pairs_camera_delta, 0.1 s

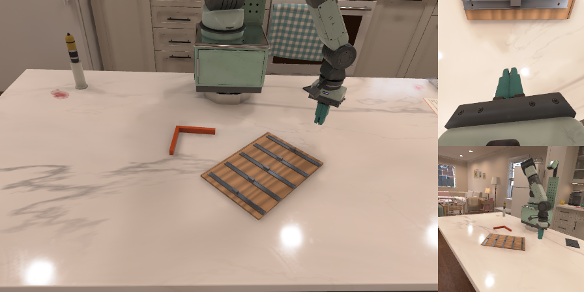R 326 -86 1045, -4 78 63, -82 -38 42, 4. Camera 649, 4 -78 -62

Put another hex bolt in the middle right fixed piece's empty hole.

position x=-25 y=+29 z=-37 rotation rx=+0.2 ry=-12.0 rz=-9.8 grip=-4
